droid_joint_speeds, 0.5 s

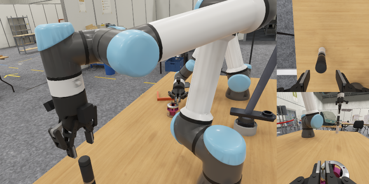R joints 1 18 136 102 18 37, 363 -52 92, -25 95 -19, 97 26 1, 8. L joints -57 -14 112 98 90 -57, 386 667 283, 1 0 -100, 0 -100 0, 56. Camera 34 938 586, 48 -79 -38, -87 -49 -8

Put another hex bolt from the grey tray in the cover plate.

[0.00, 0.02, 0.00, 0.00, 0.00, -0.02, 0.81, 0.00, 0.00, 0.00, 0.00, 0.00, 0.00, 0.35]
